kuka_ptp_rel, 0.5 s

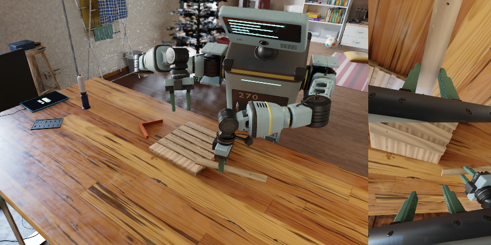R joints 118 71 -60 130 -84 91 -133, 437 -277 269, 35 21 -92, -24 96 13, 51. L joints 122 -2 -97 71 -85 83 -21, 526 -69 98, -1 -1 -100, 100 -5 -1, 35. Torso joints 359. Base. Camera 1369 73 818, -80 -29 -53, -34 94 1

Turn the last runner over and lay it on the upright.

R: PTP_REL {A1 0.17, A2 -0.46, A3 -0.05, A4 0.02, A5 -0.11, A6 0.26, A7 0.42}
L: PTP_REL {A1 0.00, A2 0.37, A3 0.03, A4 0.38, A5 -0.01, A6 -0.10, A7 0.01}
L: GRIP(25.6)
SET_base({forward -17.8, left -69.4, turn_left -8.75})
